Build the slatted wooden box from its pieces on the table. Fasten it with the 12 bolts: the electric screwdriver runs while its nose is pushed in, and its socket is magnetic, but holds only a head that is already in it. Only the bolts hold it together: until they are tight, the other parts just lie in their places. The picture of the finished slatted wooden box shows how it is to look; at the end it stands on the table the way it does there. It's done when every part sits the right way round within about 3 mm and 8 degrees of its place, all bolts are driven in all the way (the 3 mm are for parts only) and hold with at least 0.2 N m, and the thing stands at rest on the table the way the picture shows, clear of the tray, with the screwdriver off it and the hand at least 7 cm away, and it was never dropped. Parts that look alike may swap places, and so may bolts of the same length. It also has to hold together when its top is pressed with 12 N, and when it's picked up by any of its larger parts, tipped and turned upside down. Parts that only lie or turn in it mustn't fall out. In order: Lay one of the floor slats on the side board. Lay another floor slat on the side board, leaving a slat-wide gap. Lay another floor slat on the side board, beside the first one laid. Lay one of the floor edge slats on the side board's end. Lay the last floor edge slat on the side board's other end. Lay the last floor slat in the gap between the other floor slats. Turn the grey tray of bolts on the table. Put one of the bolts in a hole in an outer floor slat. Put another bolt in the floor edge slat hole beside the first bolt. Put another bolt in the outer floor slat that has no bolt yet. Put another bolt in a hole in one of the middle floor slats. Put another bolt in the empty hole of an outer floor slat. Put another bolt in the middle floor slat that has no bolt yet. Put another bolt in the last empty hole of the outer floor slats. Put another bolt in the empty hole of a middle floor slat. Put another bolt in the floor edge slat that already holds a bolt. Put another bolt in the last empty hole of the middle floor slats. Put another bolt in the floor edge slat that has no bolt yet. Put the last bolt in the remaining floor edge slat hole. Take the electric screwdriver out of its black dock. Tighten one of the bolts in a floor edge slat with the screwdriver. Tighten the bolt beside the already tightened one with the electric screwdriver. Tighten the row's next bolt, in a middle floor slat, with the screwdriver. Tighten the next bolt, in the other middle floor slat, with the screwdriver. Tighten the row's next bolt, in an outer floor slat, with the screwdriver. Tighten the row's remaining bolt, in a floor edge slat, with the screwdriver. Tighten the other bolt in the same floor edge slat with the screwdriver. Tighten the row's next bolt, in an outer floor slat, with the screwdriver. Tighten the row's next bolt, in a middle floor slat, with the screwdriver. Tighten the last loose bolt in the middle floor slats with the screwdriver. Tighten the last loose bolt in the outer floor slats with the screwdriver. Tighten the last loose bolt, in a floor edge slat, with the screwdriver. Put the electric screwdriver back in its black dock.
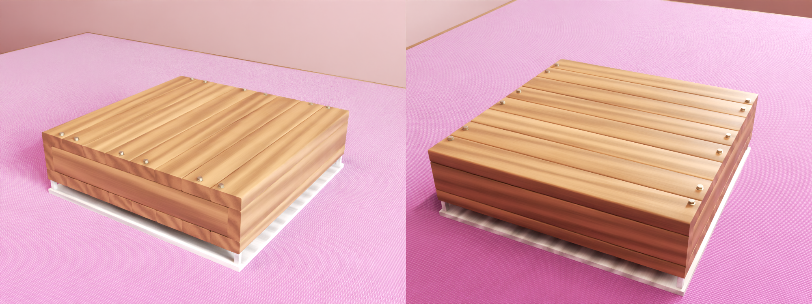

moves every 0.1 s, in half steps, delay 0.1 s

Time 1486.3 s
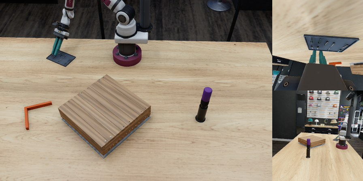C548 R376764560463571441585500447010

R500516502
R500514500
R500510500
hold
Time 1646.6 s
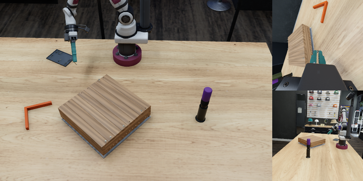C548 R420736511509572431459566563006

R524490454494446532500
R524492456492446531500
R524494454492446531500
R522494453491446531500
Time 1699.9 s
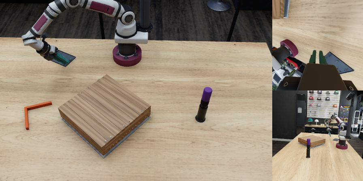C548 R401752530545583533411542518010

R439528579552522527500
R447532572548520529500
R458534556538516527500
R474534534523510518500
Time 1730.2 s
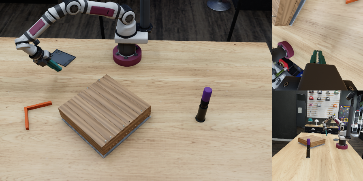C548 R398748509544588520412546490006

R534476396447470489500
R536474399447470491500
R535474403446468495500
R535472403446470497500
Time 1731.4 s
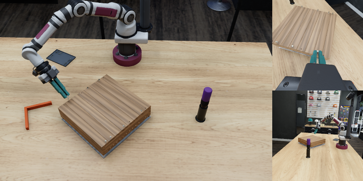C548 R418740456554577465445500416006

R500508500
R500502500
hold
hold
hold
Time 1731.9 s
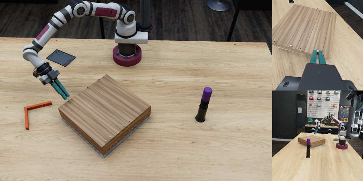C548 R418741456553577465445500416006

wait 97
R500502500
R500506500
R498508500
R498508500
hold
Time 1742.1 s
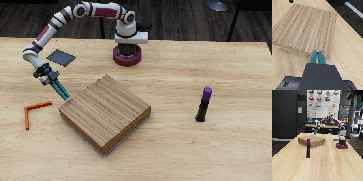C548 R418742455553577465445500416006

R500504500
hold
R500502500
R500502500
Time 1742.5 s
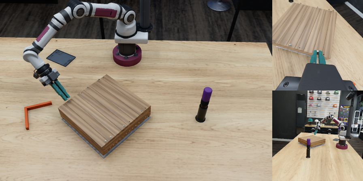C548 R417743455553577465445500416006

R500504500
hold
R500502500
R500504500
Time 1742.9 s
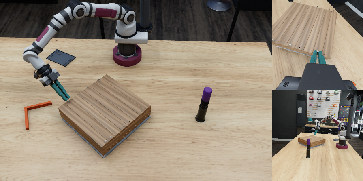C548 R418744455553577465445500416006

R500508500
R500508500
R500508500
R500506500
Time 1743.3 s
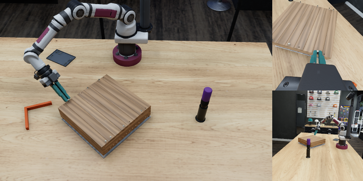C548 R418745455553577465445500416006

hold
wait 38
R500500500500498500514
R500500500500498500506
hold
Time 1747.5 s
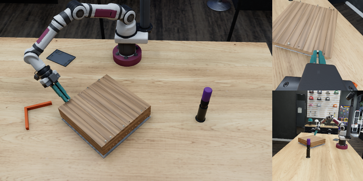C548 R417746456554577465446500416007

hold
hold
hold
hold
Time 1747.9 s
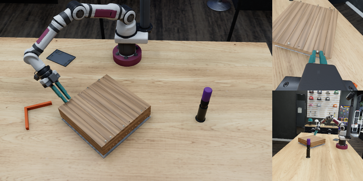C548 R418746455554577465446500416012

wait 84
R500498500
R500486500
R497472504500502500500
R488464524511508498500
R475464548525514496500
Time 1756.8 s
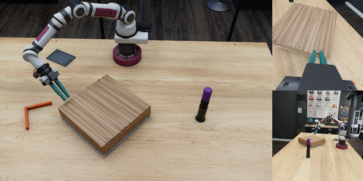C548 R417742456553577465445500417012

R463482571537520496500
R456502590545524498503
R457512596547528498500
R459518596547530498500
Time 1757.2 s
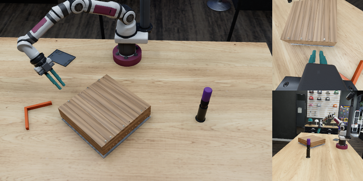C548 R409739473550584478432523430012

R461520597547528500500
R460520601548528502503
R462522601548528502503
R466522600546530504495
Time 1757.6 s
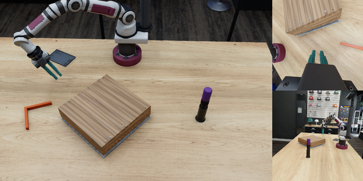C548 R400743494547588496419542458015

R468520600546530506500
R469518604548528506500
R471518605545528508500
R472518603545530510500
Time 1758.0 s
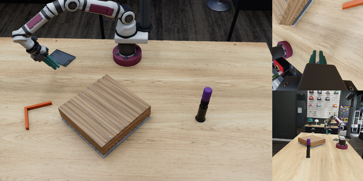C548 R394747515545588515412547492010

R474516603547530512500
R474516603547528512500
R476518603546528514500
R478518604546528514500
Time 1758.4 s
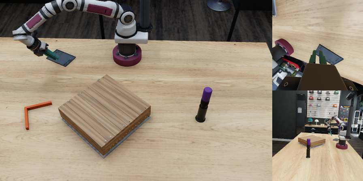C548 R388750537543584533410536526010

R480520604546528516500
R482524602546526518500
R486534591540522517500
R489540575534516514500
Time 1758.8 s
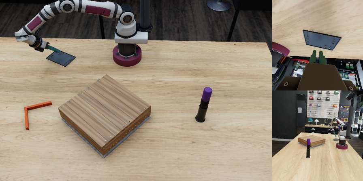C548 R384755559542576549416513553010

R494538548523510510500
R496530522511504506500
R498518510
R499508504502500500500
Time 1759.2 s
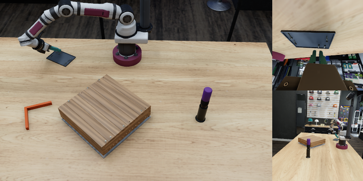C548 R383762567542571556419500559010

R500502500
hold
hold
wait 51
R500506500
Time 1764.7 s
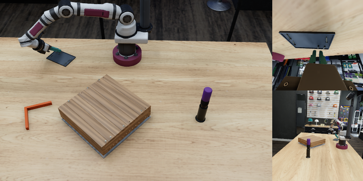C548 R383763568542571557419500559010

R498514500500504500500
R498518500
R498518500
R498514500
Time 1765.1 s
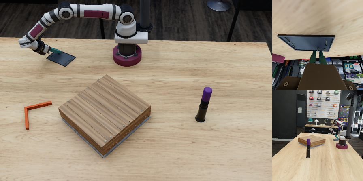C548 R382766568543571556421500561010

R500512500
R500508500
hold
hold
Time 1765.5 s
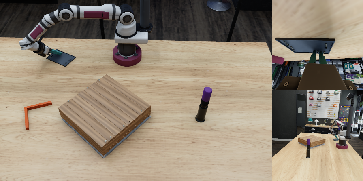C548 R382768568543571556420500561010

R500500500500500502490
hold
hold
hold
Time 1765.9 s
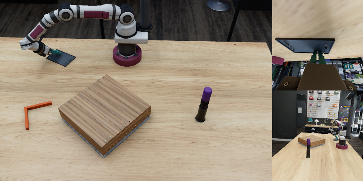C548 R382768568542571556420500561006

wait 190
R500498500
R500484500
R503468494498500498500
R511456471485492491500
R520450445472484485500
